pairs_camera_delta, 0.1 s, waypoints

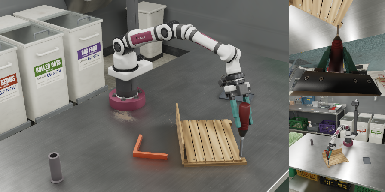R 349 93 1509, 20 98 2, 93 -20 32, 37. Camera 952, -3 -89 -45

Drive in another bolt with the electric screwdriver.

position x=+0 y=+3 z=+1 rotation rx=-0.7 ry=+0.0 rz=+0.5 grip=-37
